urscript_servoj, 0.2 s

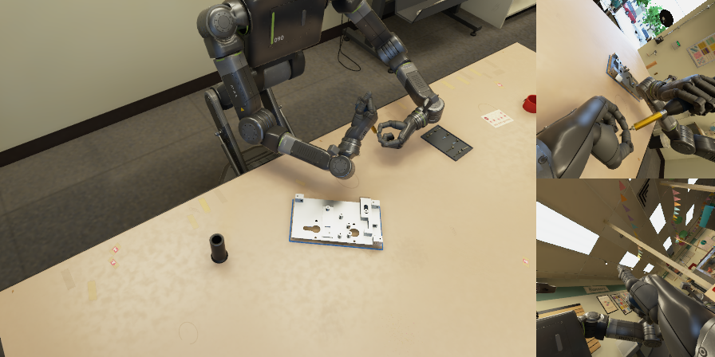R joints 35 -1 -28 62 142 -94 -10, 373 41 248, -87 32 38, 48 69 54, 0, tips 67 94 79, 21 46 83, 5 40 80, -12 36 75, -29 46 77. L joints 29 36 -33 75 122 -74 9, 421 119 79, -60 -80 -5, -77 56 29, 0, tips 17 -37 106, 19 -52 107, 7 -44 69, -10 -41 61, -21 -40 56. Torso joints 272. Base. Camera 1072 -720 1057, -54 35 -77, 54 84 0
servoj([0.6090, -0.0211, -0.4840, 1.0858, 2.4850, -1.6432, -0.1774]) # right
rq_move(255) # right
set_thumb([0.067, 0.094, 0.079]) # right
set_index([0.021, 0.046, 0.083]) # right
set_middle([0.005, 0.040, 0.080]) # right
set_ring([-0.012, 0.036, 0.075]) # right
set_little([-0.029, 0.046, 0.077]) # right
servoj([0.5143, 0.6218, -0.5770, 1.3084, 2.1254, -1.2867, 0.1603]) # left
rq_move(255) # left
set_thumb([0.017, -0.037, 0.106]) # left
set_index([0.019, -0.052, 0.107]) # left
set_middle([0.007, -0.044, 0.069]) # left
set_ring([-0.010, -0.041, 0.061]) # left
set_little([-0.021, -0.040, 0.056]) # left
set_torso([0.272])
set_base([0.000, 0.000, 0.0000])

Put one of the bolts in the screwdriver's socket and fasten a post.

servoj([0.6105, -0.0212, -0.4842, 1.0863, 2.4844, -1.6446, -0.1796]) # right
set_thumb([0.064, 0.096, 0.080]) # right
set_index([0.021, 0.046, 0.079]) # right
set_middle([0.006, 0.041, 0.075]) # right
set_ring([-0.012, 0.037, 0.071]) # right
set_little([-0.029, 0.046, 0.075]) # right
servoj([0.5121, 0.6207, -0.5779, 1.3120, 2.1243, -1.2834, 0.1622]) # left
set_thumb([0.018, -0.039, 0.105]) # left
set_index([0.019, -0.050, 0.106]) # left
set_middle([0.006, -0.044, 0.069]) # left
set_little([-0.021, -0.039, 0.056]) # left
set_base([0.000, 0.000, 0.0001])
